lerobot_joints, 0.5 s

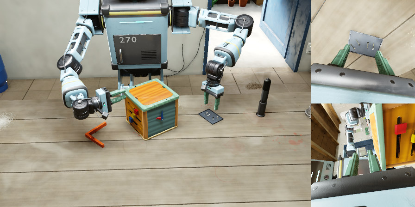R joints 81 19 -66 46 -29 98 -9, 513 -62 243, -52 85 1, -1 1 -100, 24. L joints 103 73 -110 115 74 -64 -9, 397 381 86, 7 -1 -100, -82 -57 -5, 64. Torso joints 464. Base. Camera 1756 80 1049, -82 1 -57, 2 100 -2
{"right_j1.pos": 81.3, "right_j2.pos": 18.9, "right_j3.pos": -66.3, "right_j4.pos": 45.5, "right_j5.pos": -28.8, "right_j6.pos": 98.5, "right_j7.pos": -8.8, "right_grip.pos": 22, "left_j1.pos": 102.6, "left_j2.pos": 73.2, "left_j3.pos": -110.0, "left_j4.pos": 115.3, "left_j5.pos": 73.9, "left_j6.pos": -63.9, "left_j7.pos": -9.5, "left_grip.pos": 58, "t1.pos": 464.3, "forward.pos": 0.0, "left.pos": 0.0, "turn_left.pos": 0.0}

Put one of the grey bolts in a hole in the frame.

{"right_j1.pos": 81.3, "right_j2.pos": 18.9, "right_j3.pos": -66.3, "right_j4.pos": 45.4, "right_j5.pos": -28.8, "right_j6.pos": 98.5, "right_j7.pos": -8.8, "right_grip.pos": 22, "left_j1.pos": 94.1, "left_j2.pos": 82.5, "left_j3.pos": -108.9, "left_j4.pos": 123.2, "left_j5.pos": 48.4, "left_j6.pos": -45.0, "left_j7.pos": 25.5, "left_grip.pos": 12, "t1.pos": 464.3, "forward.pos": 0.1, "left.pos": 0.1, "turn_left.pos": 0.0}
